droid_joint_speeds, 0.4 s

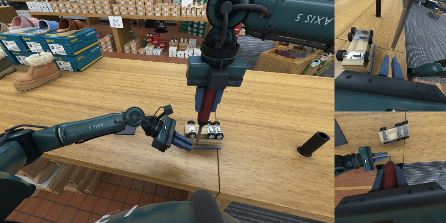R joints 110 18 -89 97 -70 95 70, 404 -18 280, 0 -1 -100, 18 -98 0, 29. L joints 48 45 -67 109 -77 43 -51, 405 9 97, 1 -87 -49, -100 0 -1, 9. Torso joints 338. Base. Head 13 42. Camera 111 18 513, 72 16 -67, 22 -98 0

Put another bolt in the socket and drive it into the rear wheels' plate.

[0.00, 0.04, 0.00, -0.16, -0.02, 0.07, -0.19, 1.00, 0.03, 0.17, 0.06, -0.01, 0.10, 0.19, -0.19, 0.92, 0.000, 0.000, 0.000, 0.000, 0.00, 0.00]
